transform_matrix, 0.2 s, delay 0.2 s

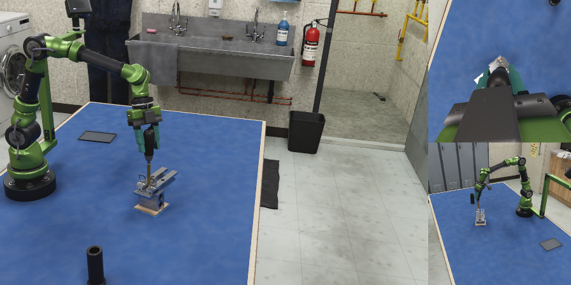R 444 -51 247, 22 -22 -95, -74 -67 -2, 40. Camera 770 -1210 832, -10 90 -42, 99 14 6
matrix: 0.633 -0.743 0.219 0.444 -0.711 -0.669 -0.217 -0.051 0.308 -0.018 -0.951 0.247; gripper: 0.040

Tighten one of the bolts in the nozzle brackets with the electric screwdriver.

matrix: 0.635 -0.741 0.219 0.443 -0.709 -0.671 -0.216 -0.051 0.307 -0.019 -0.952 0.239; gripper: 0.000
